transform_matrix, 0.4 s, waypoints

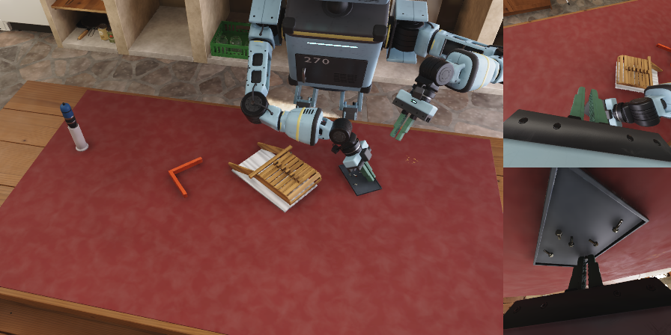R 449 195 19, 19 60 -77, -95 30 0, 6. L 520 231 294, 52 -37 -77, -59 -81 -2, 10. Base. Camera 1567 51 1241, -65 -17 -74, -21 98 -3
right matrix: -0.233 -0.953 0.193 0.449 -0.738 0.303 0.603 0.195 -0.633 -0.002 -0.774 0.019; gripper: 0.006
left matrix: 0.615 -0.592 0.521 0.520 -0.466 -0.806 -0.366 0.231 0.636 -0.018 -0.771 0.294; gripper: 0.010
base: 0.000 0.000 0.000

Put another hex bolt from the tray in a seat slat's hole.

right matrix: -0.228 -0.953 0.199 0.449 -0.749 0.303 0.589 0.192 -0.622 -0.014 -0.783 0.030; gripper: 0.000
left matrix: 0.616 -0.590 0.522 0.520 -0.472 -0.807 -0.354 0.231 0.630 -0.028 -0.776 0.294
